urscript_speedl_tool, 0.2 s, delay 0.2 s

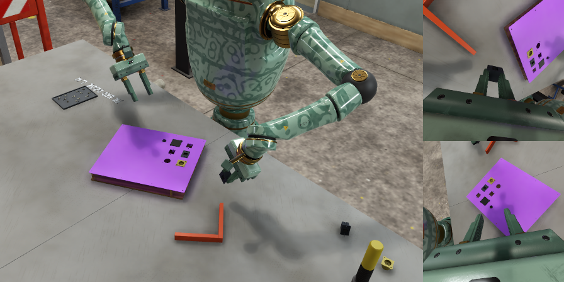R -193 778 1199, 43 79 -43, -76 7 -64, 46. L 85 873 933, -34 90 28, -43 -42 80, 21. Base. Camera 972, 3 63 78, 100 -4 0

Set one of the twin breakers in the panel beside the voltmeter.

speedl(in_tool([0.001, 0.002, 0.053, -0.02, -0.30, -0.16]), a=5) # right
rq_move(148) # right
speedl(in_tool([0.092, 0.172, 0.106, -0.42, 0.23, 0.91]), a=5) # left
rq_move(255) # left
set_base([0.000, 0.000, 0.00])
